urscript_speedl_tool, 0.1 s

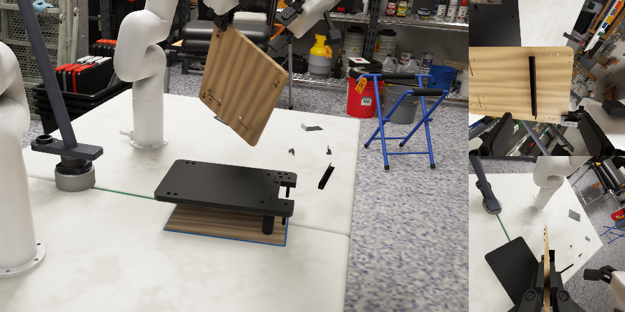R -13 148 1037, -14 77 62, 65 -40 65, 7. L 110 183 1102, -65 50 -57, 7 -72 -70, 89. Camera 610, 2 40 91, 100 -5 0

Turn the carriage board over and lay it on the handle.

speedl(in_tool([0.000, 0.000, 0.000, 0.00, 0.00, 0.00]), a=5) # right
rq_move(254) # right
speedl(in_tool([-0.001, 0.015, 0.129, 0.00, 0.00, 0.00]), a=5) # left
rq_move(0) # left
